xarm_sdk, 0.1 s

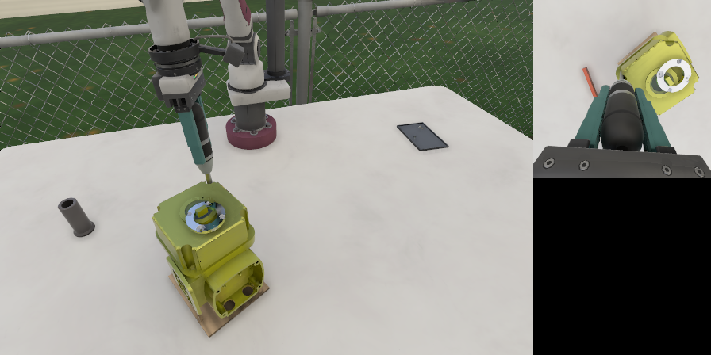R 428 -150 265, 5 5 -100, 95 -30 3, 35. Camera 866 -125 561, -74 15 -65, 22 97 -4
arm.set_servo_cartesian([428.4, -150.1, 265.3, 178.2, -3.3, 72.5])
arm.set_gripper_position(372)

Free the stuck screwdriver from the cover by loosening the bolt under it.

arm.set_servo_cartesian([430.8, -148.2, 267.6, 176.2, -1.8, 72.7])
arm.set_gripper_position(4)
